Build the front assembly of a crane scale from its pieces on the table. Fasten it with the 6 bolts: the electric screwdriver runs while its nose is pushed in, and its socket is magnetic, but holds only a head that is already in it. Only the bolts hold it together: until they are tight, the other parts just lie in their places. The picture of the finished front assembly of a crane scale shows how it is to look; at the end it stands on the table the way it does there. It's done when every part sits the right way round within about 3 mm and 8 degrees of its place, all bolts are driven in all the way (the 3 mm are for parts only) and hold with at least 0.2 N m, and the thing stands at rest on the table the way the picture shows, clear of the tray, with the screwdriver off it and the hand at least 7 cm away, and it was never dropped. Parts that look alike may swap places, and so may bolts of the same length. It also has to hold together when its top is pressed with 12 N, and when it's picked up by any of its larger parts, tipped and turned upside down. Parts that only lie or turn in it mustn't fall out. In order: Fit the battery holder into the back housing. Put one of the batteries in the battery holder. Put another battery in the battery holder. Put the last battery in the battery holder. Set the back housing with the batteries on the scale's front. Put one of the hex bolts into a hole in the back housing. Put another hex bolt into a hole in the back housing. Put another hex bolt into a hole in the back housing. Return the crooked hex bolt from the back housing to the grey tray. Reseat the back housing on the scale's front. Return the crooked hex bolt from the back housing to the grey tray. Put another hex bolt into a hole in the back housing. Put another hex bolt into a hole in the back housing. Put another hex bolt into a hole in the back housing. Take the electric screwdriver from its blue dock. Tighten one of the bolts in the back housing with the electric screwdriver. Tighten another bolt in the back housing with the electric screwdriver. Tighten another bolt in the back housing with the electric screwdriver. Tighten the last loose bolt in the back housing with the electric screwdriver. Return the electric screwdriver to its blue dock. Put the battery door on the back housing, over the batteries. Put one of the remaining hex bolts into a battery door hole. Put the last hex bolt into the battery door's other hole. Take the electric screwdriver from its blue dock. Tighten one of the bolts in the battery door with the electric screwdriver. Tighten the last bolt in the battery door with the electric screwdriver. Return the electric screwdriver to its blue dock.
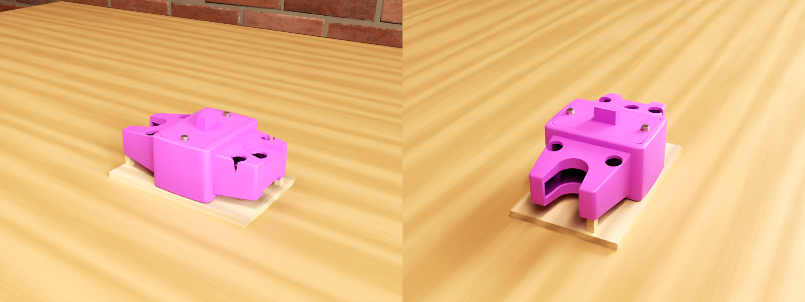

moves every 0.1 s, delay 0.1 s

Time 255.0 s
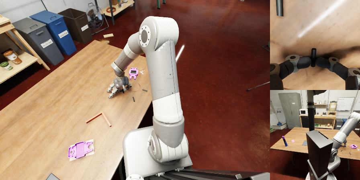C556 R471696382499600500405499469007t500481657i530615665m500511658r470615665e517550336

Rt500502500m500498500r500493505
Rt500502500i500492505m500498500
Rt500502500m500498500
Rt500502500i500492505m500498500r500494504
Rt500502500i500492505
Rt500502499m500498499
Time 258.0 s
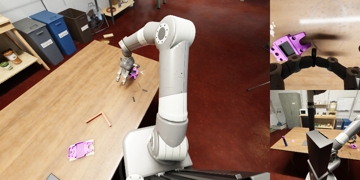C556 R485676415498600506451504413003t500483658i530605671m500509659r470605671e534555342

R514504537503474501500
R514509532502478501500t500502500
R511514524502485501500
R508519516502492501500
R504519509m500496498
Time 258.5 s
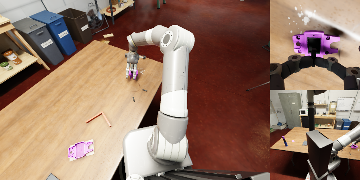C556 R492681432493599507488507401003t500483658i530605671m500509659r470605671e540567351

R501515504t500503499
R500509502
hold
hold
Rm500495497
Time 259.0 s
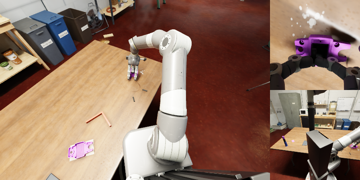C556 R493687434493599508489507401002t500484658i530605671m500509660r470605671e539570353

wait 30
Rt500502499
hold
hold
hold
hold
hold
hold
hold
hold
hold
R500503499
R501507499
R501507499
R500505499
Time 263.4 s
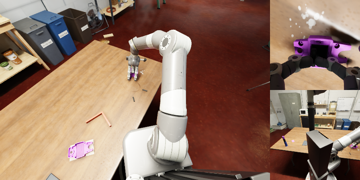C556 R493689434493599508489507401002t500484658i530605671m500509660r470605671e540571353

R500503499
R500503500
hold
R501501500
hold
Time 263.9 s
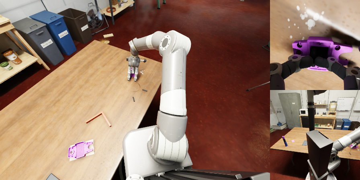C556 R493690434493599508489507401002t500484658i530605671m500509660r470605671e540571353

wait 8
Rm500497498
Rt500501500m500499500
Rt500499500m500501500
Rt500497500m500503500
Rt500496500m500504500
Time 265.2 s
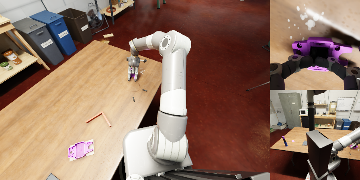C556 R493690434493599508489507401003t500483658i530605671m500510660r470605671e540571353

Rt500496500i500509494m500507500r500509494
Ri500514491m500506500r500514490
Rt500499499i500514490r500514490
Ri500510492r500510492
Rr500506495
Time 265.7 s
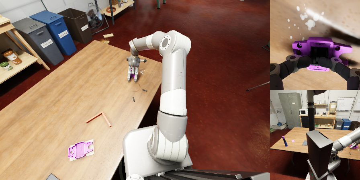C556 R493690434493599508489507401015t500479658i530619662m500517660r470620661e540571353

R501499500t500496500i500503497m500505500r500504497
R501495500497500497500t500489500i500503497m500512500
R500491500494500495500
R498493501495500495500t500492501i500503497r500501499
R500496501496500496500t500497500i500503497
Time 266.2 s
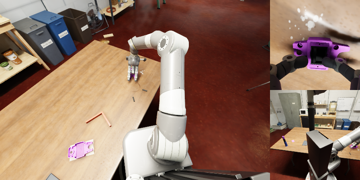C556 R493688434496600504489503401032t500472658i530617663m500527660r470623659e537572354

hold
Ri500505496
Ri500506495
hold
Ri500505496
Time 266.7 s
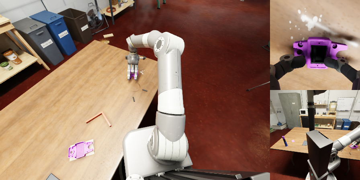C556 R493687434500600500489500401037t500469657i530618663m500529660r470623659e534574355

Ri500505496
Ri500505496
Ri500504496
hold
Ri500503497
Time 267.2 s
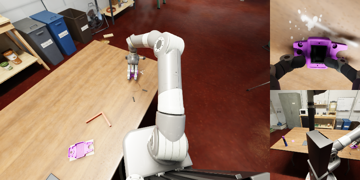C556 R493687434500600500489500401037t500469657i530622660m500529660r470623659e534574355

Ri500505496
hold
Ri500503497
hold
hold
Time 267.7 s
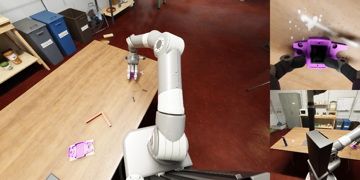C556 R493687434500600500489500401037t500469657i530625657m500529660r470623659e534574355

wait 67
R502492497
R505481493500501500500t500497500m500502500
R508473487500507499500m500503500
R510472483499515499500
R510481483499522498500
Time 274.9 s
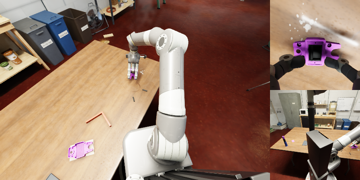C556 R496678430501600501482501402042t500467657i530625656m500531660r470623659e536564349

R509494484499528497500
R508501485498530497500
R508501486497530497500
R510500487497530498500
R510500487498530498500
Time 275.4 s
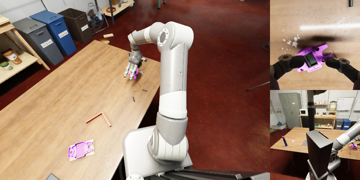C556 R501675422505600496433501426043t500466657i530625656m500532660r470623659e534558345

R509500487497529498500
R508500486497529498500
R509501486497530499500
R509500486497530499500
R509500486496529499500
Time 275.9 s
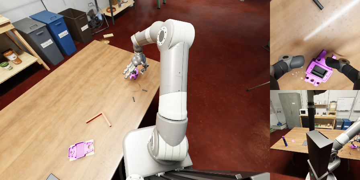C556 R507676415503599489403501476043t500466657i530625656m500532660r470623659e534554342

R508500487496529500500
R509500487497530501500
R510501486497530501500
R509501485497529501500
R509501486497529501500
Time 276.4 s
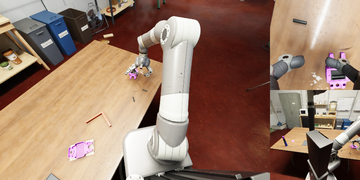C556 R512676407495598483406501534043t500466657i530625656m500532660r470623659e536551338

R510499486497530502500
R510499485497530502500
R509500485497529502500
R508501485498529503500
R510500486499530503500
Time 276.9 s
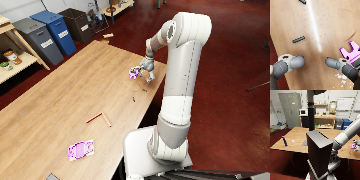C556 R517676399482597485440501580043t500466657i530625656m500532660r470623659e539545331

R510500485499530503500
R509500485499529503500
R508500485499529503500
R509499485499530503500
R509500484500530503500
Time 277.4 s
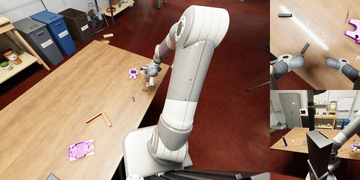C556 R523676391471596498495501600043t500466657i530625656m500532660r470623659e541538321

R509504484501528503500
R509509483501526503500
R509517485501519502500
R507524489500510501500
R505522493
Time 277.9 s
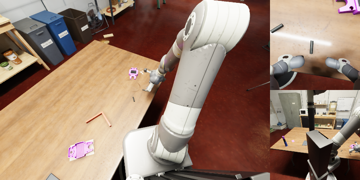C556 R528682382469594513540501592043t500466657i530625656m500532660r470623659e544536317

R502515497
R501507498501500500500
hold
hold
R500500500
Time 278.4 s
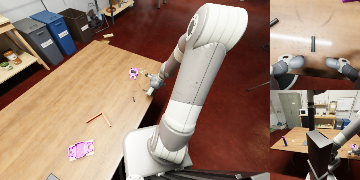C556 R529688381469594513542501591043t500466657i530625656m500532660r470623659e546537319

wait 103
Rt500504500m500497500
R496502501498499496500t500507500m500489500
R492505503496499491500
R487507504494498488500m500495500e467503511
R486508504493498485500m500497500e464505512
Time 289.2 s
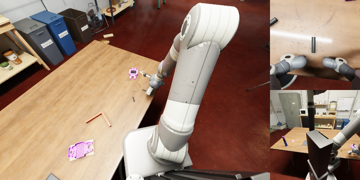C556 R527689381477597509541501591028t500472657i530625656m500523660r470623659e538538322

R488508504494498485500t500502500m500498500
R488508504495498487500t500503500
R491508503497499490500t500504500
R496509501498499494500t500501500i500498502m500497499r500501499
R499508500499499497500t500501499i500493506m500495498r500498502
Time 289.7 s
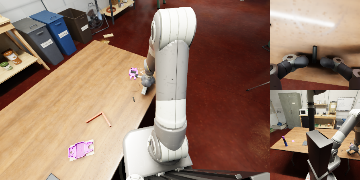C556 R522694383498600500538501592023t500475658i530625656m500521660r470623659e523542327

R499507500t500501499i500493506r500495504
R499504501i500492506m500497499r500495504
Rt500502500i500492506m500498500r500496503
Ri500492506m500498500r500497503
R499502498t500502500i500492506m500498500
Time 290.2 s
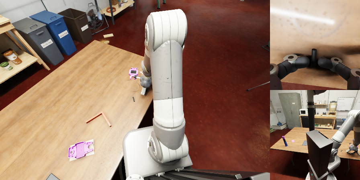C556 R522696384501600500538500593016t500476657i530617664m500516658r470617664e520543329

R499502498t500502499i500492505m500498500r500497502
Rt500502499m500498500
Rt500502500i500492505m500498500r500495504
Rt500502500i500492505r500494504
Rt500502500m500498500r500496503
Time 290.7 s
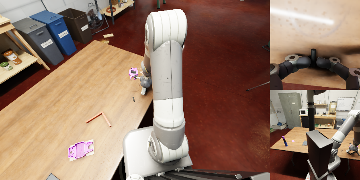C556 R522696384501600501538499593010t500479657i530614665m500513658r470615665e520543328

Rt500502500r500497502
Rt500502500m500498500r500495503
Rt500502500r500495503
Rt500502500m500498500r500494504
Rt500502500r500492505
Rt500502500m500498500
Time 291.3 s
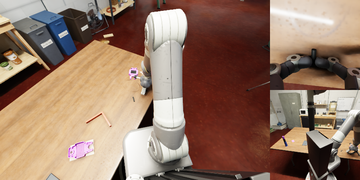C556 R522696384501600501538499593004t500482657i530613665m500510658r470614665e520543328

Rt500502499i500494504r500492505
Rm500498500r500492505
Rt500502499
Rt500502500i500494504m500497499
hold
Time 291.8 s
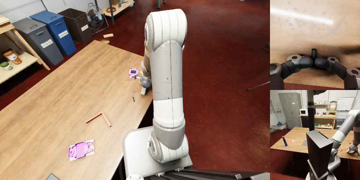C556 R522696384501600501538499593003t500483657i530613666m500510659r470613666e520543328

hold
Rt500502499i500494504
hold
hold
hold
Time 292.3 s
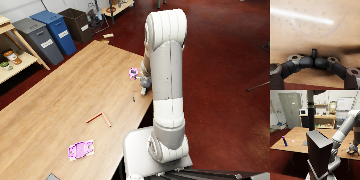C556 R522696384501600501538498593003t500483657i530612666m500510659r470613666e519543328

Ri500493504m500496498
hold
Ri500494504
hold
R498500497
R498490499
R497478502i500494504
R496465507498502500500r500497502
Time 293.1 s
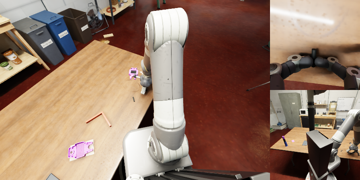C556 R521691384501600500538500593003t500483657i530607670m500509659r470607670e520541325

R494459510499506500500
R492466514500516500500
R490477516500524499500
R490490516499528499500t500502500
R491498515499530499500
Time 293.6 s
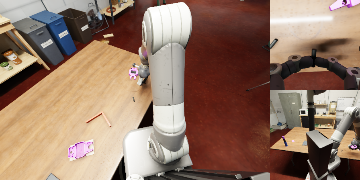C556 R516676391501600499567500574003t500483658i530606671m500509659r470605671e516538319

R492500515500530499500
R491499515500529499500t500503499
R491500515500529499500
R492501516500529499500
R491501516500530499500
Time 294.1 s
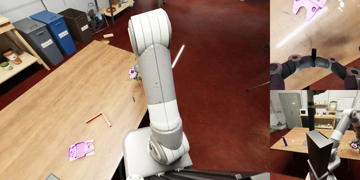C556 R512676398502600497595499531003t500484658i530606671m500509659r470605671e508542323

R491500515500530499500
R491500514500529499500
R492500514499529499500t500502499
R492500514499530500500
R492500515500530500500
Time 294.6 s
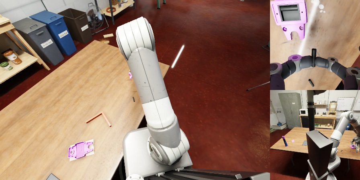C556 R506676406502600494594496467002t500484658i530606671m500509659r470605671e498551329

R492500515500530500500
R492501515499529500500
R492501516499529500500
R492500516499530500500
R492500515499530501500
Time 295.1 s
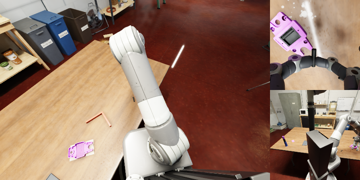C556 R500676415498600492560495420002t500484658i530606671m500509659r470605671e492560335

R492501514500529501500
R493501514500529501500
R492501514499529501500
R492504516499529501500
R493510516500525501500
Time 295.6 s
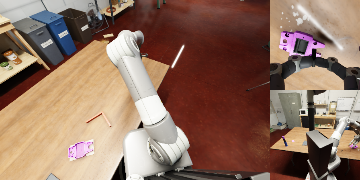C556 R495677424493599493506493400002t500484658i530606671m500509659r470605671e487569339

R494519512500515500500
R495524508500507500500
R496519505
R498511502
hold
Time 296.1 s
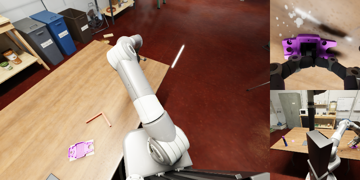C556 R492686428492599494491493401002t500484658i530606671m500509659r470605671e486577343

R500501500
Rm500495497
hold
R500500500500501500500
hold
hold
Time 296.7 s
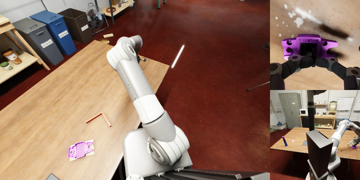C556 R492687428491599494490493401002t500484658i530606671m500509659r470605671e485577344

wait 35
R501503500
R502507501
R502507501
R501505500
R500503500
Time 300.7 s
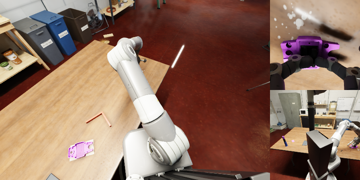C556 R493689428491599494490493401002t500484658i530606671m500509659r470605671e486579344

R500503500
R501502500
R502501500
hold
Rt500503499m500498500
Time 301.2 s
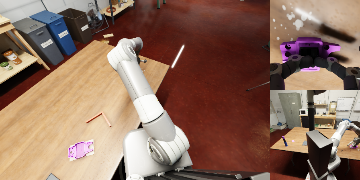C556 R493690428491599494490493401001t500484658i530606671m500508658r470605671e486579345

hold
hold
hold
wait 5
Rt500501499m500499499
Rt500499500m500501500
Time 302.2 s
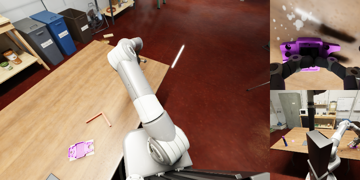C556 R493690428491599494490493401001t500484658i530606671m500509659r470605671e486579345

Rt500498500m500502500
Rt500497500m500503500
Rt500495500i500502499m500507500r500502499
Rt500497500i500510493m500507501r500511493
Ri500514490m500506501r500514490
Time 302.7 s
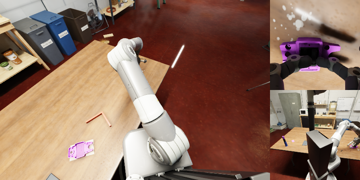C556 R493690428491599494490493401011t500480658i530609669m500515659r470609669e486579345

Ri500514490r500513490
Ri500509493r500509493
Ri500505496r500506495
R501497500501499499500t500492500m500508500
R501493499503499496500t500488501i500504497m500512500
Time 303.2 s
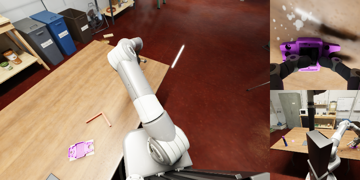C556 R493690428492600495491494401018t500478658i530623659m500520660r470624658e485579344

R500491499504500494500i500502498
R499494499504500495500t500494500e491493490
R500498500503500497500
Rt500499499i500503497
R499500500500500499500i500503497
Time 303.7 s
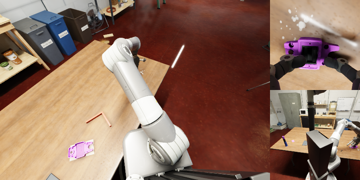C556 R494687428499600501491500400038t500468658i530622659m500530660r470624657e481576340

hold
hold
hold
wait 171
R501499499
R504500495499500500500
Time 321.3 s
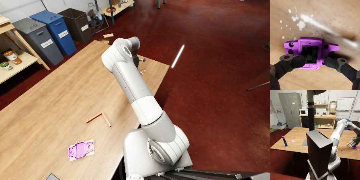C556 R493687428500600500491500400038t500468658i530622659m500530660r470624657e481576340

R508500491497500500500
R511500488496501501500
R513500486496501501500
R511502487497500500500
R508504491498500500500
